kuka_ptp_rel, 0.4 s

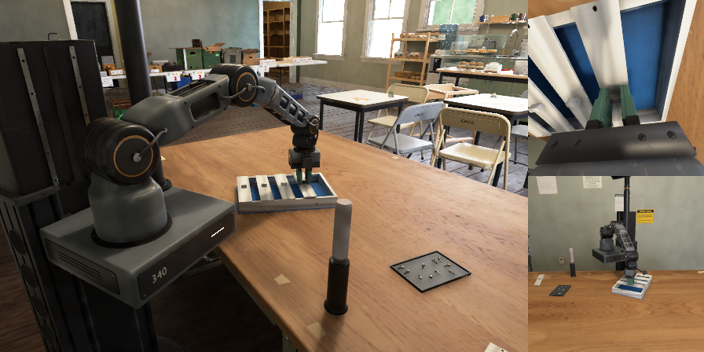R joints -80 67 56 0 57 -48, 169 594 58, 0 0 -100, 79 61 0, 17. Torso joints 510. Base. Camera 621 -388 514, -49 79 -38, 85 52 -2

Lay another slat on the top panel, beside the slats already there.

PTP_REL {A1 0.00, A2 0.41, A3 -0.33, A4 0.00, A5 -0.08, A6 -0.01}
GRIP(0.0)
